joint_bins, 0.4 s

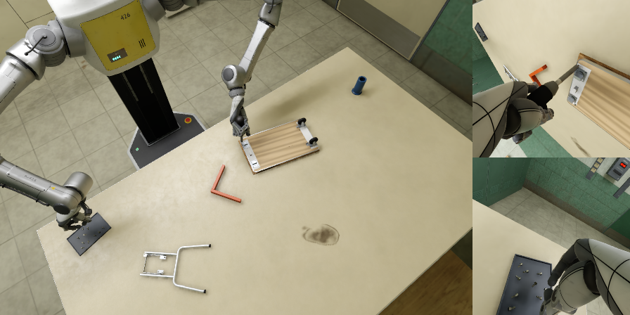R joints 64 75 -93 97 -121 80 -34, 509 -495 814, 9 2 -100, -13 -99 -4, 0, tips 18 40 122, 19 62 124, 7 47 80, -11 44 72. L joints 73 71 -122 121 -32 -44 23, 597 257 904, 92 25 -31, -7 87 49, 0, tips 25 -81 121, 25 -84 102, 5 -57 89, -13 -45 81. Torso joints 741. Base. Camera 1122 -135 1894, -41 23 -88, 57 82 -5

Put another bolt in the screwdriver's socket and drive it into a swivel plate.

128 128 128 128 128 128 128 0 128 128 128 128 128 128 128 128 128 128 128 128 125 125 128 125 125 125 127 0 128 128 128 128 128 128 128 128 128 128 128 128 128 128 128 128
